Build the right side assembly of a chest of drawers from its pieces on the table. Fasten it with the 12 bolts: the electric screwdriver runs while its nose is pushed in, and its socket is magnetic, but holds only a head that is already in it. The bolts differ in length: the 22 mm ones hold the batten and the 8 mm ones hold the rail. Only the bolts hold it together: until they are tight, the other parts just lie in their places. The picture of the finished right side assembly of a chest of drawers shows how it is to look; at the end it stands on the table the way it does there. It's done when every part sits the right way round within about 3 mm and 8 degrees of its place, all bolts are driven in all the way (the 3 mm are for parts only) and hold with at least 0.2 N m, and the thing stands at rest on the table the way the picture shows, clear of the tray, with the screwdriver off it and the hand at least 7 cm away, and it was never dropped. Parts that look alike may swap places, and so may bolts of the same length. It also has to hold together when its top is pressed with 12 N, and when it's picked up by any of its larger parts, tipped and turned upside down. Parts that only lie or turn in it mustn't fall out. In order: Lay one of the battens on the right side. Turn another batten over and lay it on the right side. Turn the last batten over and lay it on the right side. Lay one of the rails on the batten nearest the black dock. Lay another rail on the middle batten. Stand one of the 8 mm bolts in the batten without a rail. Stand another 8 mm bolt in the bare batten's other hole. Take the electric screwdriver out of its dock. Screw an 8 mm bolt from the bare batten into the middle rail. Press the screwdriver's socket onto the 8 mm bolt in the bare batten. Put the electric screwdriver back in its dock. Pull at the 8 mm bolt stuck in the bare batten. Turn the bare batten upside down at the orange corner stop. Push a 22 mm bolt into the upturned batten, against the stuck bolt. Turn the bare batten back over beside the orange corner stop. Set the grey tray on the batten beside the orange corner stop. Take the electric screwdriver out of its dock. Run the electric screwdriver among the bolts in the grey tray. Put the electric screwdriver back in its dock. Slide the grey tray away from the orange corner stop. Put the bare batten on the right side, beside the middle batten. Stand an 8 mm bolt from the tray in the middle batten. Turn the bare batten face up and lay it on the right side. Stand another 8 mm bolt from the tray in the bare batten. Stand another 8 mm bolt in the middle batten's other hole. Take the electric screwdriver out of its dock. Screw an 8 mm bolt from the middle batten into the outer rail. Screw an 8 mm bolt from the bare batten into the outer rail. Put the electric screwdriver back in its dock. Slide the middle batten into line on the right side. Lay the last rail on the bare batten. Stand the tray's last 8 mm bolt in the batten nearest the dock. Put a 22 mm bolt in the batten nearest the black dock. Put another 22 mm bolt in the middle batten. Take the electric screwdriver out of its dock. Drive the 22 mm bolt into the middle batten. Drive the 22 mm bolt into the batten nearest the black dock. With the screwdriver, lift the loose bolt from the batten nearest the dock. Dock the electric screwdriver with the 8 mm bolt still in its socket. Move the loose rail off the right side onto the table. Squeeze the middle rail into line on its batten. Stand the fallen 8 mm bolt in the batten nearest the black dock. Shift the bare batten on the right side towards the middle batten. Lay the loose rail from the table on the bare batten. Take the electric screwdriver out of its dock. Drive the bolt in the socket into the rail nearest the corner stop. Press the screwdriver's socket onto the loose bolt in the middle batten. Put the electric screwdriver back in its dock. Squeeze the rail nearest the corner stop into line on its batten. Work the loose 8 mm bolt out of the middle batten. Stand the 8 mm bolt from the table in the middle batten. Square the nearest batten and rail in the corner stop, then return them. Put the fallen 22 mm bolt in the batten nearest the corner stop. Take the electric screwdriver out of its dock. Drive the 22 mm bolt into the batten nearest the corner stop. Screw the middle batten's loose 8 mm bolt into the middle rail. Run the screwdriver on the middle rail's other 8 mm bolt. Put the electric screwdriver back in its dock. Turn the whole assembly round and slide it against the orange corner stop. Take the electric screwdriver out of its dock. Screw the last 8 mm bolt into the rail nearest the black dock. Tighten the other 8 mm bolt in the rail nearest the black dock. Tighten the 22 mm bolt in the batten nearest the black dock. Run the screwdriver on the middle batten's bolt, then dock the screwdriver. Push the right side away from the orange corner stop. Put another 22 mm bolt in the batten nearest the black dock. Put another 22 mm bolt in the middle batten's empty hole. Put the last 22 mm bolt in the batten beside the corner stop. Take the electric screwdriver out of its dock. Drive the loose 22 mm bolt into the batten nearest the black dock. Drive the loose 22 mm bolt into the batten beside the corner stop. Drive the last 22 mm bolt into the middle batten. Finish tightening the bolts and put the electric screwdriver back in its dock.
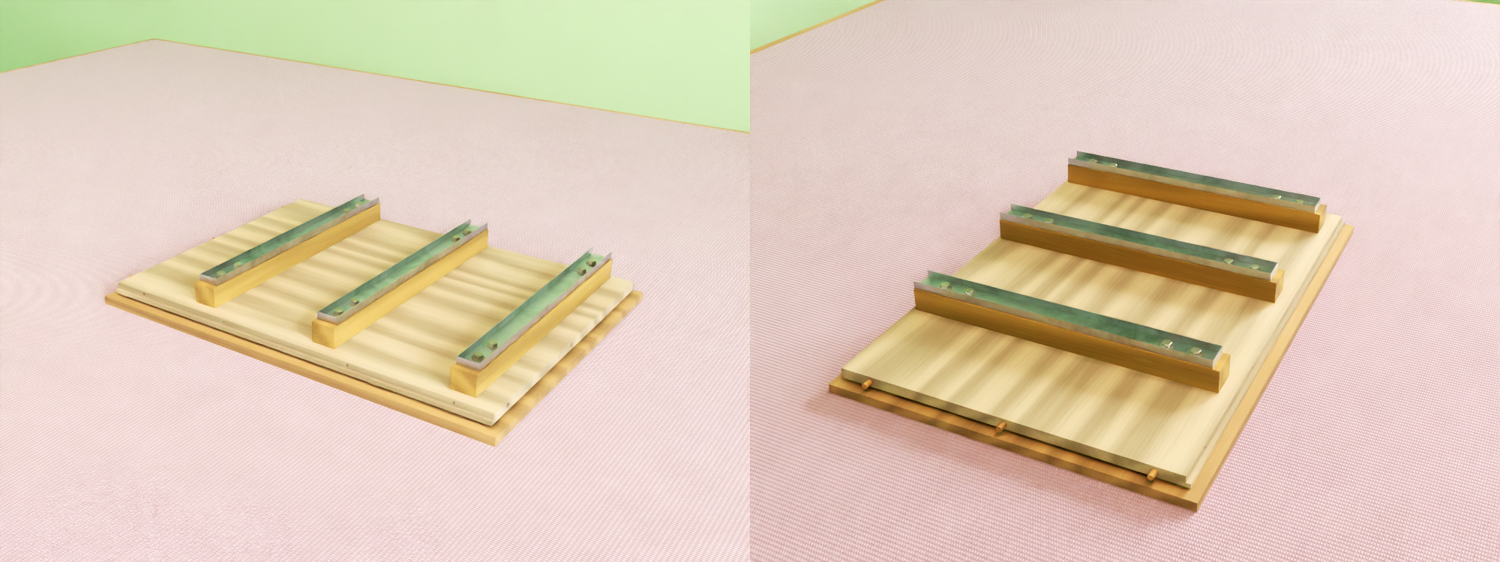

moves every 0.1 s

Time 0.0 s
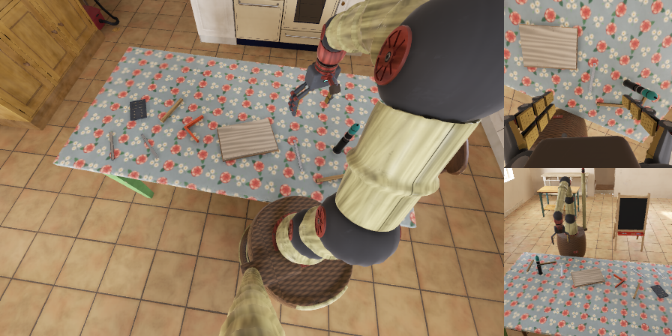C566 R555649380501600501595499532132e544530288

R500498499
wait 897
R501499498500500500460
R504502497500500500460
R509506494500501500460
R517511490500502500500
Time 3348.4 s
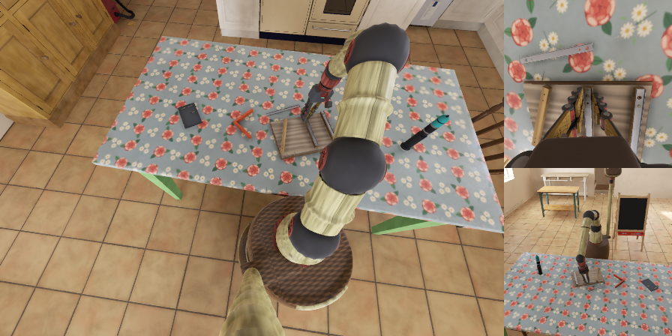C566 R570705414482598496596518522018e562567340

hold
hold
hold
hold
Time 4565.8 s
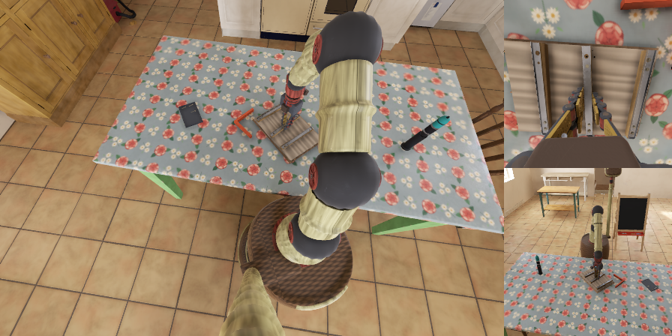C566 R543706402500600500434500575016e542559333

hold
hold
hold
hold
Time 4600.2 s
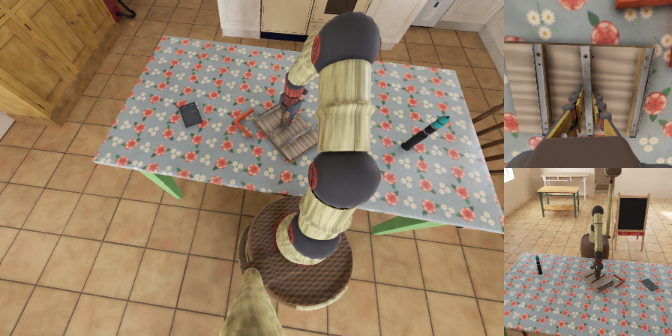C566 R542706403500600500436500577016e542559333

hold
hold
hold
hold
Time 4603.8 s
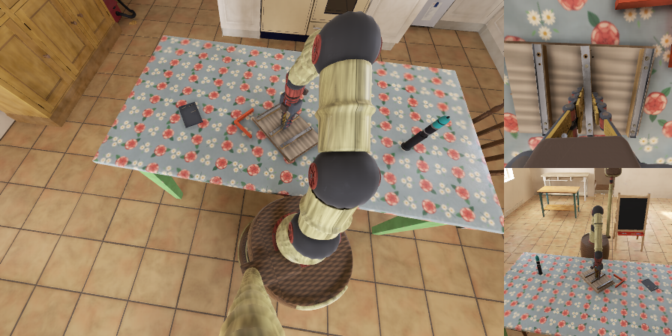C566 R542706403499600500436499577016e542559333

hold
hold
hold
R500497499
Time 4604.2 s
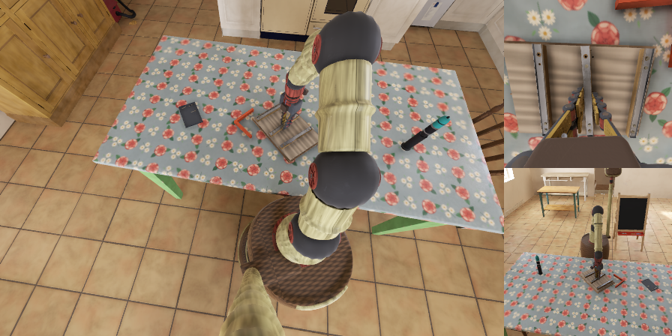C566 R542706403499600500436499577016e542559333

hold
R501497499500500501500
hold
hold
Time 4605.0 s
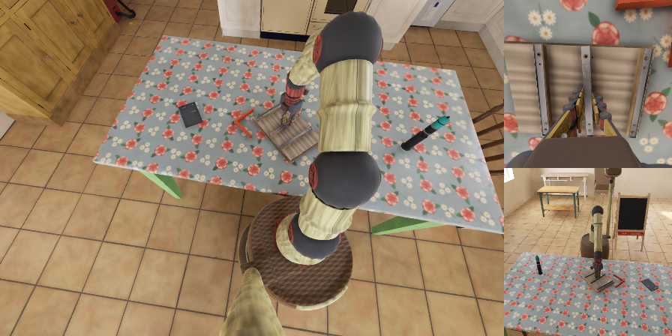C566 R542706403498600500436499577016e543559333

hold
hold
hold
hold
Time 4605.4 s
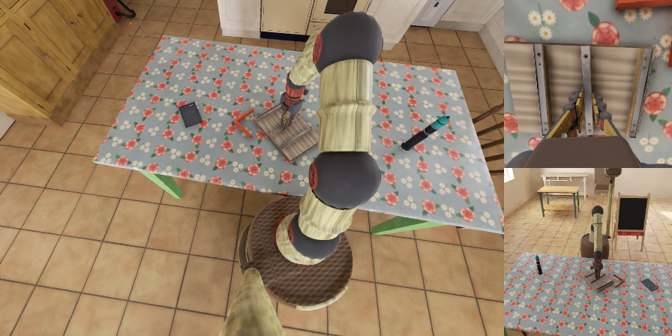C566 R542706403498600500436499577016e543559333

hold
hold
hold
hold
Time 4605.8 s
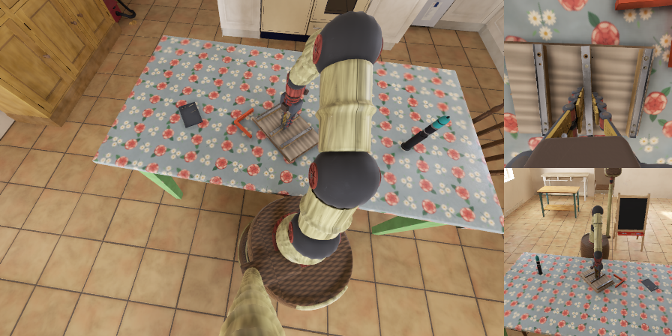C566 R542706403498600500436499577016e543559333

hold
R500497499
hold
hold
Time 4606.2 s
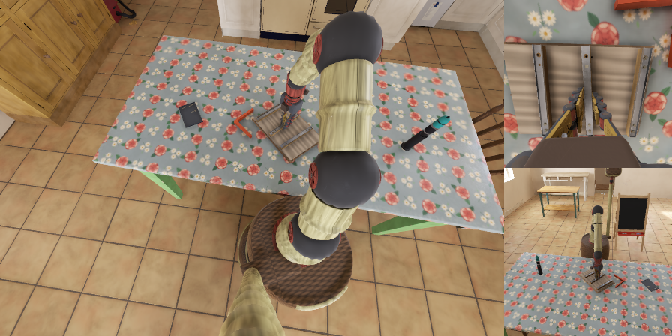C566 R542706403498600500437499577016e543559333

hold
hold
hold
hold
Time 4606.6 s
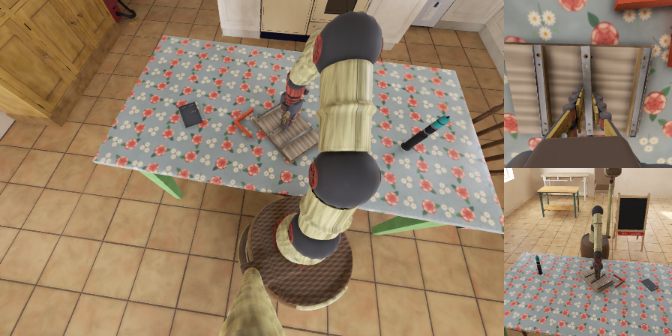C566 R542706403498600500436499577016e543559333

R500497499500500500500
hold
hold
hold
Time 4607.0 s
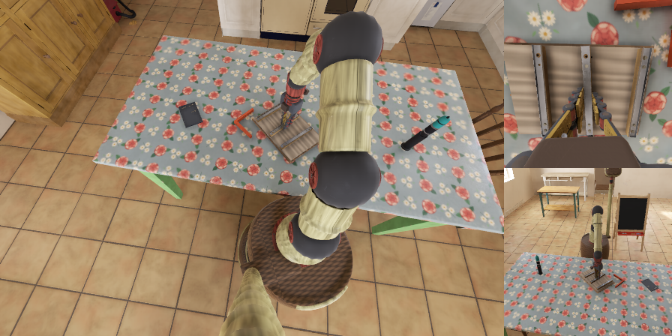C566 R542706403498600500437499577016e543559333

hold
hold
hold
hold
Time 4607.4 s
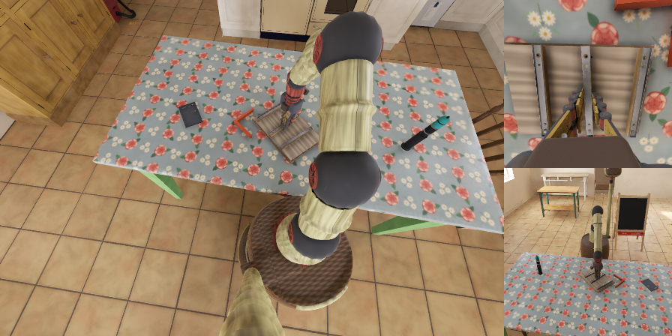C566 R542706403498600500437499577016e543559333

hold
hold
hold
hold
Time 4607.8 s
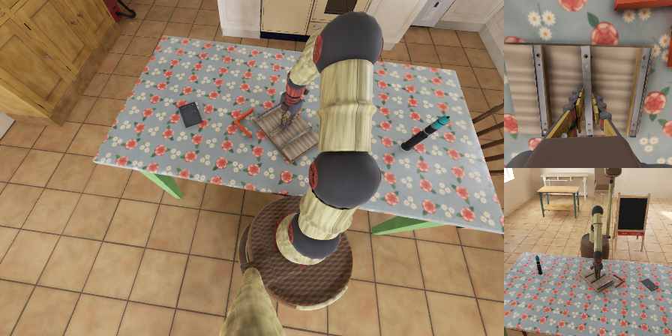C566 R542706403498600500437499577016e543559333

hold
hold
hold
hold
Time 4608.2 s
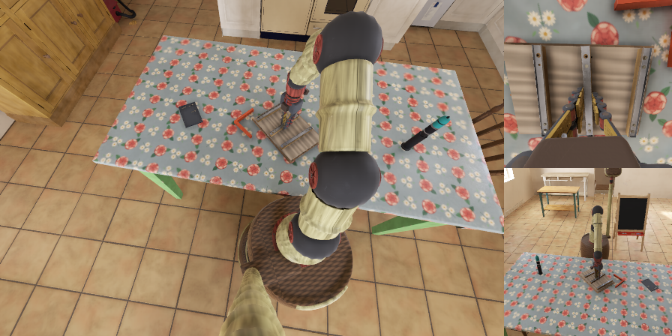C566 R542706403498600500437499577016e543559333

hold
hold
hold
hold
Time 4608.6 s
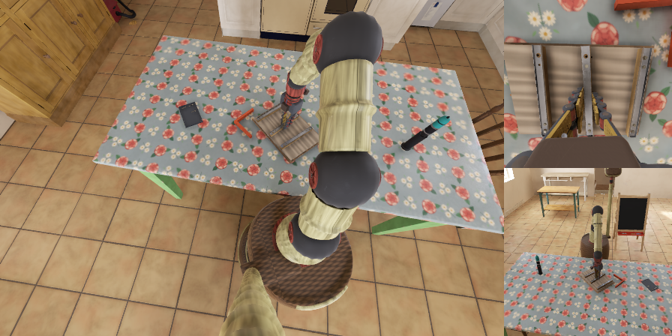C566 R542706403498600500437499577016e543559333

hold
hold
hold
hold
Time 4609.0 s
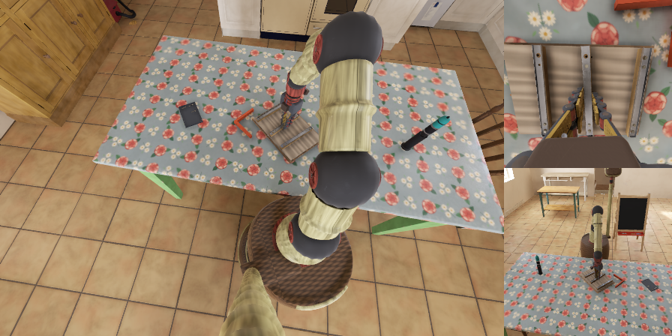C566 R542706403498600500437499577016e543559333

hold
hold
hold
hold
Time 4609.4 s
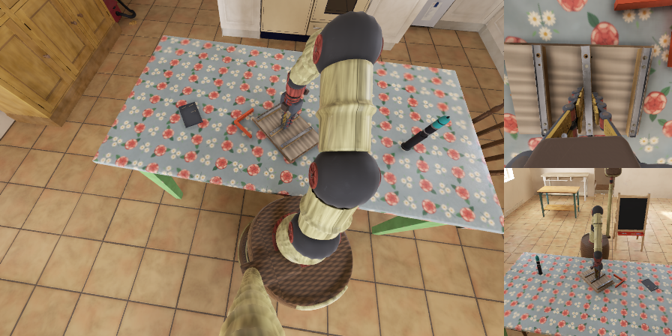C566 R542706403498600500437499577016e543559333

hold
hold
R500497500500501500500
R499497500
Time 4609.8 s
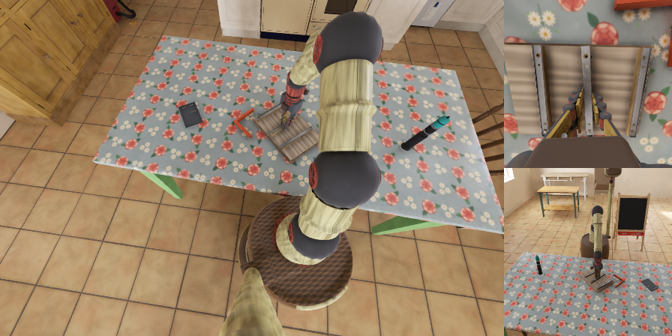C566 R542706403498600500437499578016e543559333

R499497500500502500500
R499498501500502499500
R499498501500502499500
R499497500500502500500
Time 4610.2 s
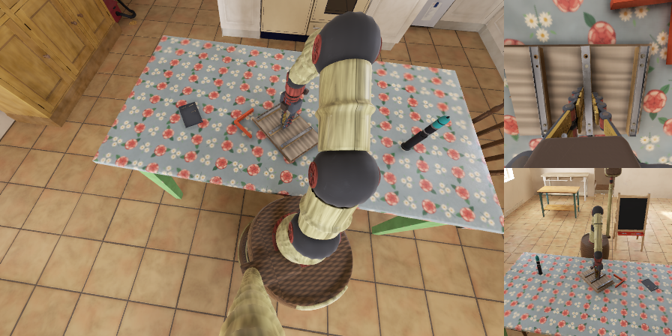C566 R541706404498600500439499579016e542559334

hold
R500497499
hold
hold
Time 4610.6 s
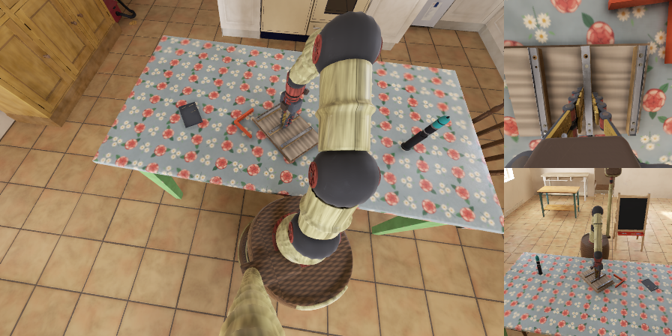C566 R541706404497600500440499580016e543559333

hold
hold
hold
hold
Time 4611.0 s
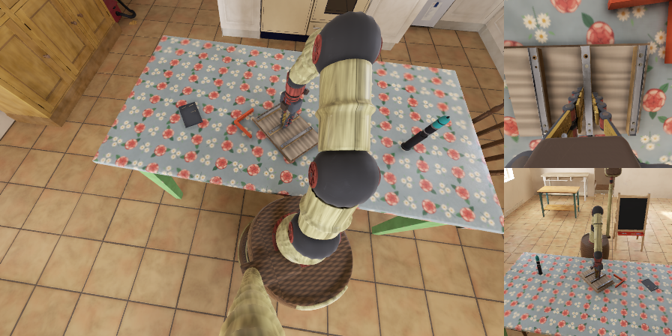C566 R541706404497600500440499580016e543559333

hold
hold
hold
hold
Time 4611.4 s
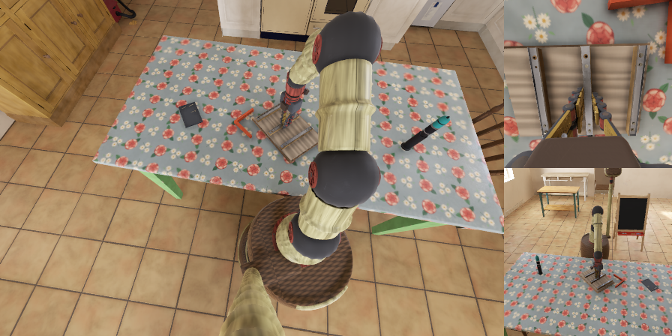C566 R541706404497600500440499580016e543559333

hold
hold
hold
hold
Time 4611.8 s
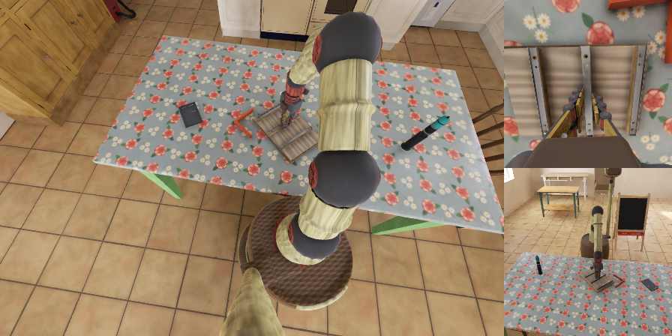C566 R541706404497600500440499580016e543559333

hold
hold
hold
hold
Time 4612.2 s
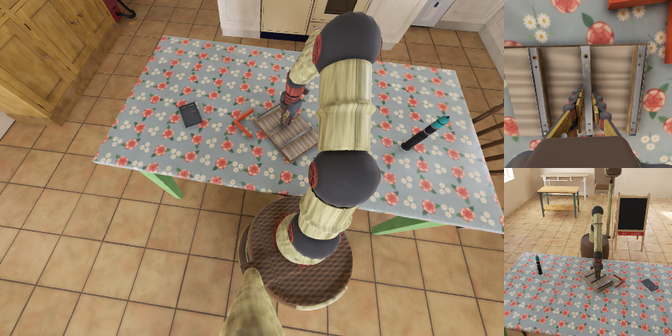C566 R541706404497600500440499580016e543559333

hold
hold
hold
hold
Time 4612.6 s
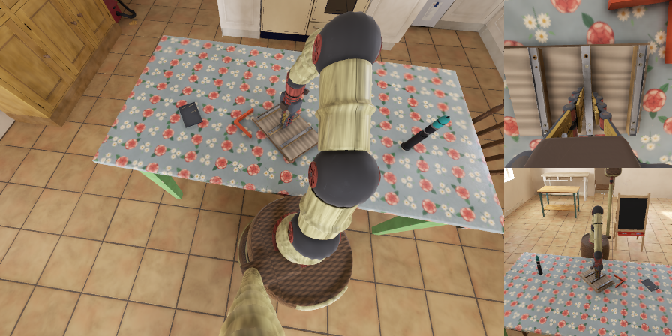C566 R541706404497600500440499580016e543559333

hold
hold
hold
hold
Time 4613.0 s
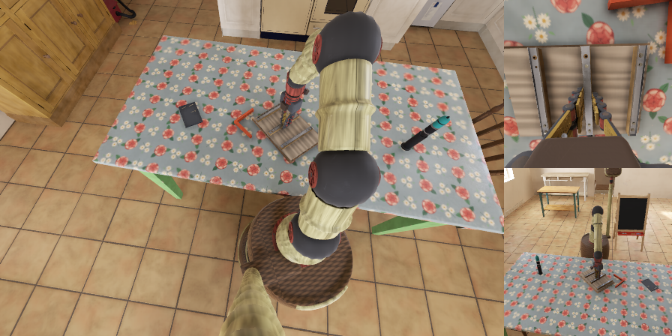C566 R541706404497600499440499580016e543559333

hold
hold
hold
hold
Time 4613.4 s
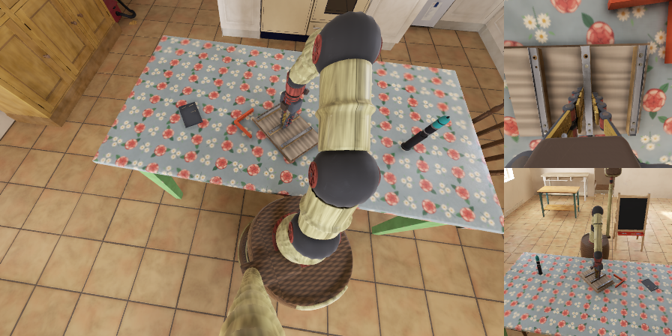C566 R541706404497600499440499580016e543559333

hold
hold
hold
hold
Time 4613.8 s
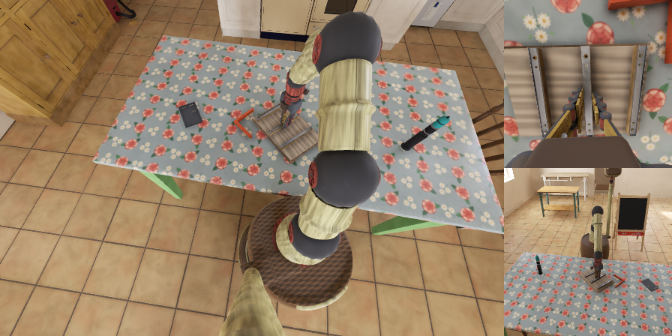C566 R541706404497600499440499580016e543559333

hold
hold
hold
hold
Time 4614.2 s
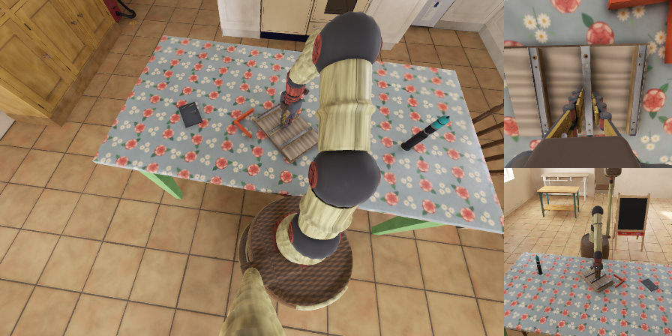C566 R541706404497600499440499580016e543559333

hold
hold
hold
hold
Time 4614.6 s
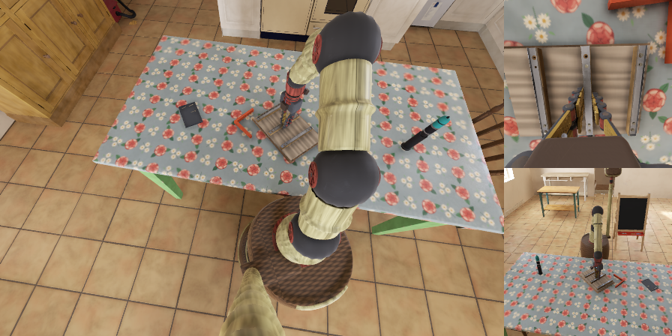C566 R541706404497600499440499580016e543559333

hold
hold
hold
hold
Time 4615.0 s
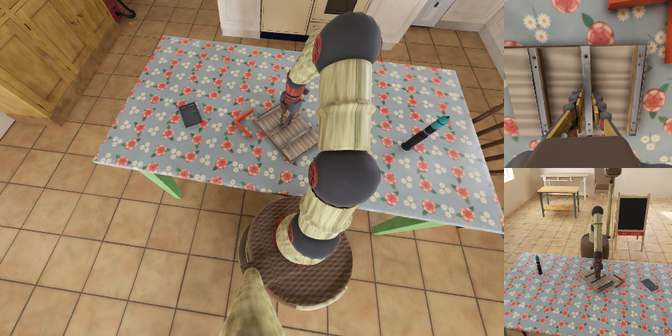C566 R541706404497600499440499580016e543559333

hold
hold
hold
hold
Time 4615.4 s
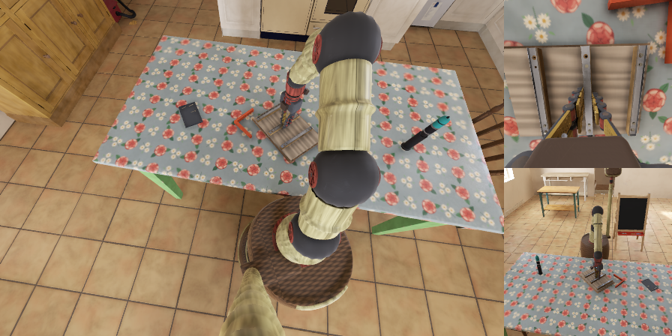C566 R541706404497600499440499580016e543559333

hold
hold
hold
hold
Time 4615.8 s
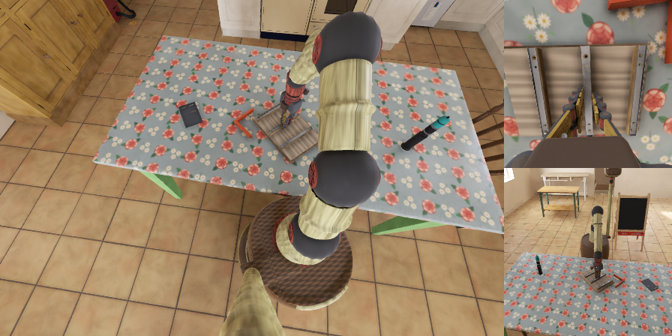C566 R541706404497600499440499580016e543559333

hold
hold
hold
hold
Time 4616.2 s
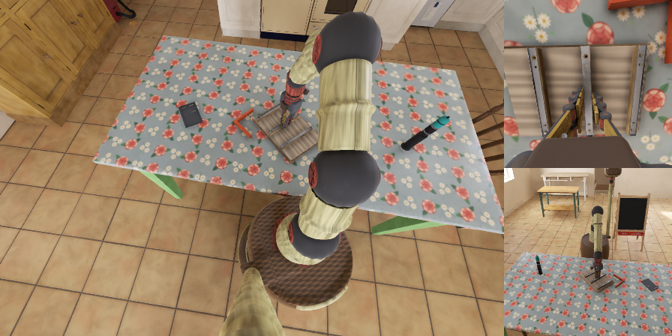C566 R541706404497600499440499580016e543559333

hold
hold
hold
hold
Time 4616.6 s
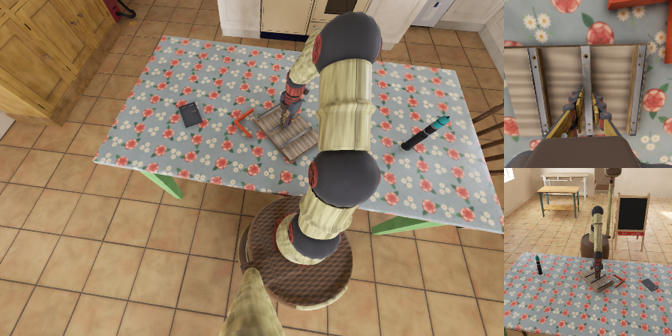C566 R541706404497600499440499580016e543559333

hold
hold
hold
hold
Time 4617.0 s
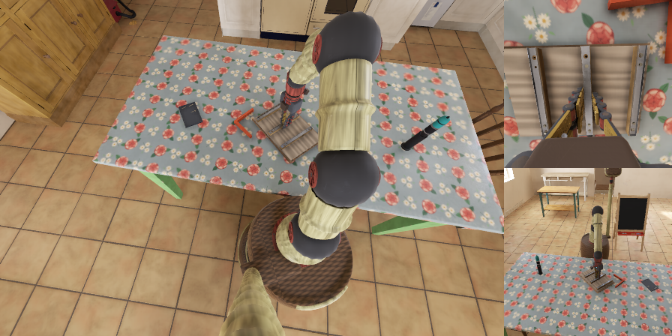C566 R541706404497600499440499580016e543559333

hold
hold
hold
R500498499
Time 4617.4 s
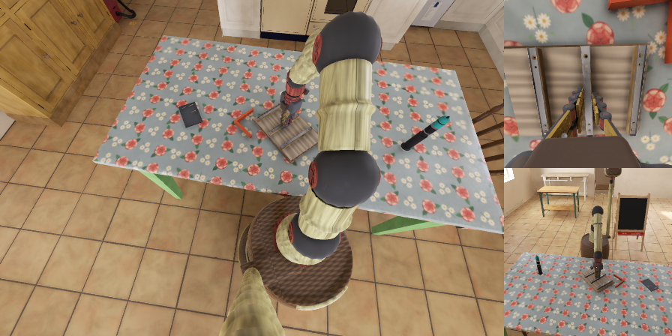C566 R541706404497600499440499580016e543559333

hold
R500498499500501499500
hold
R500498499500501500500
